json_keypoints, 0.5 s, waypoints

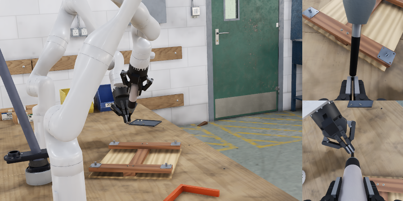R 412 133 266, -1 58 -81, 85 -43 -32, 32. L 410 269 114, -1 -63 -77, -100 -5 6, 2. Camera -75 -1509 584, 31 93 -21, 94 -33 -5
{"right": {"points": [413.4, 63.0, 363.4, 390.5, 143.8, 273.8, 434.3, 121.5, 257.5]}, "left": {"points": [410.8, 344.9, 207.3, 398.8, 268.4, 115.0, 420.3, 269.5, 113.8]}}

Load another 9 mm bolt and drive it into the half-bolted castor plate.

{"right": {"points": [411.6, 64.1, 363.6, 405.9, 139.8, 270.1, 418.5, 127.0, 261.1]}, "left": {"points": [411.8, 344.9, 207.8, 402.1, 268.2, 115.5, 422.1, 268.3, 115.5]}}
